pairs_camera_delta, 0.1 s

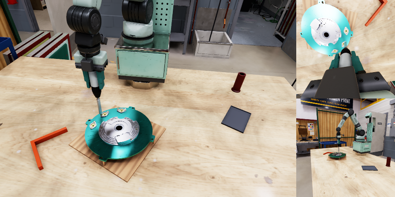R -190 -52 681, -3 78 63, -99 -11 8, 35. Camera 600, 3 -78 -62

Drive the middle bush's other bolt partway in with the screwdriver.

position x=+0 y=+1 z=+0 grip=-35
